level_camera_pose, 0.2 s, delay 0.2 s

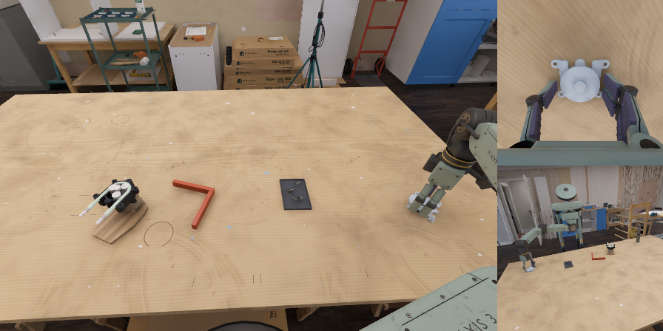R 489 535 430, -1 100 0, -68 0 -73, 77. Base. Camera 555, 0 68 73, 100 0 0
R622634357499600500432500427077 B500500500

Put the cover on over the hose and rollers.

R622634357500600500432500427056
